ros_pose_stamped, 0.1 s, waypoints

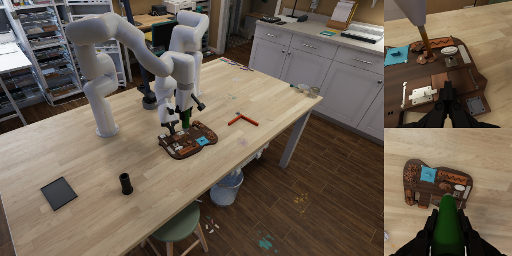R 448 -73 212, 0 1 -100, 14 -99 -1, 37. L 343 -79 46, 73 -26 -63, -33 -94 1, 0. Camera 1099 -630 826, -57 53 -63, 66 75 2
right_pose: {position: {x: 0.4476, y: -0.0725, z: 0.2123}, orientation: {x: -0.997, y: -0.071, z: 0.000, w: 0.005}}
right_gripper: {position: 0.0367}
left_pose: {position: {x: 0.3434, y: -0.0792, z: 0.0457}, orientation: {x: 0.891, y: -0.150, z: 0.421, w: 0.074}}
left_gripper: {position: 0.0000}

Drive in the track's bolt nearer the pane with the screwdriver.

right_pose: {position: {x: 0.4476, y: -0.0725, z: 0.2183}, orientation: {x: -0.997, y: -0.072, z: -0.001, w: 0.001}}
right_gripper: {position: 0.0004}
left_pose: {position: {x: 0.3424, y: -0.0774, z: 0.0368}, orientation: {x: 0.893, y: -0.155, z: 0.416, w: 0.071}}
left_gripper: {position: 0.0002}
